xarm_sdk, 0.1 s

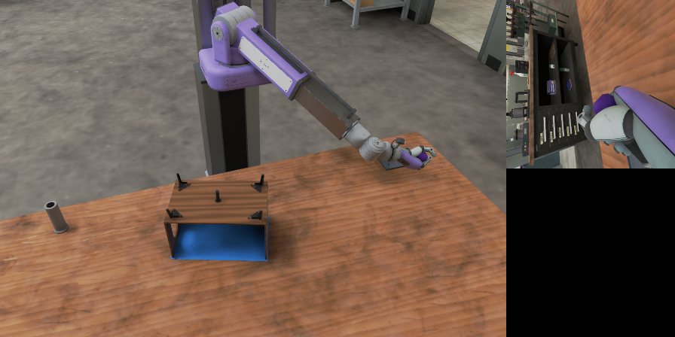R 601 560 107, -29 95 13, 65 30 -69, 0, tips 36 65 102, 19 31 74, 5 29 74, -8 26 69, -20 27 69. Base. Camera 1567 -364 1031, -74 20 -64, 29 96 -3
arm.set_servo_cartesian([600.5, 560.0, 106.8, -79.0, -45.0, 9.3])
arm.set_gripper_position(0)
arm.move_thumb(36.2, 65.3, 101.6)
arm.move_index(19.1, 31.4, 73.5)
arm.move_middle(5.1, 28.5, 73.8)
arm.move_ring(-8.3, 25.7, 69.3)
arm.move_little(-20.1, 27.2, 69.2)
base.move(0.0, 0.0, 0.0)

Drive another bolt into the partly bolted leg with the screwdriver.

arm.set_servo_cartesian([597.4, 558.0, 113.4, -69.6, -44.0, 6.8])
arm.move_thumb(34.2, 68.7, 99.9)
arm.move_index(20.0, 30.3, 63.6)
arm.move_middle(5.0, 28.5, 72.1)
arm.move_ring(-9.2, 28.7, 53.4)
arm.move_little(-17.1, 27.2, 52.2)
